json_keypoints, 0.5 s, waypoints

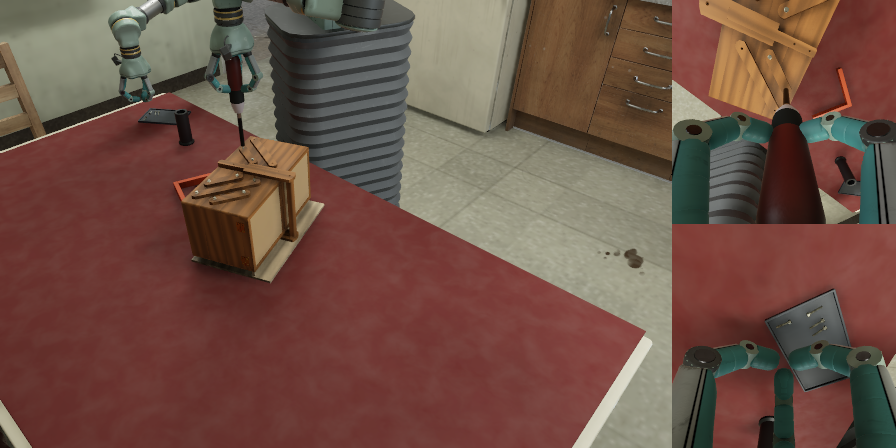R 603 -221 72, 0 0 -100, -100 -7 0, 11, tips 0 -14 133, 12 7 133, -12 6 132. L 409 391 324, 1 2 -100, 99 17 1, 25, tips 0 23 132, 18 -9 131, -17 -8 132. Base. Camera 634 1547 835, -29 -74 -61, -93 37 -1
{"right": {"points": [603.3, -221.0, 192.4, 618.5, -220.3, 72.3, 587.6, -222.3, 72.4], "thumb": [0.0, -13.5, 132.7], "index": [11.8, 6.9, 132.5], "middle": [-11.5, 6.5, 132.4]}, "left": {"points": [408.0, 388.3, 444.0, 431.1, 394.8, 324.3, 386.4, 387.3, 323.8], "thumb": [0.0, 22.8, 131.6], "index": [17.9, -9.2, 131.4], "middle": [-17.2, -8.3, 131.6]}, "base": [0.0, 0.0, 0.000]}

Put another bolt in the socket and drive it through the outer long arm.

{"right": {"points": [603.3, -221.0, 192.4, 618.6, -220.2, 72.4, 587.6, -222.3, 72.4], "thumb": [0.0, -13.0, 132.5], "index": [11.9, 7.1, 132.5], "middle": [-11.6, 6.5, 132.4]}, "left": {"points": [405.2, 390.8, 444.4, 420.9, 395.9, 324.6, 390.8, 390.8, 324.3], "thumb": [0.0, 7.8, 121.7], "index": [-1.1, 4.6, 113.6], "middle": [-3.1, 0.6, 121.6]}, "base": [0.1, 0.0, 0.000]}
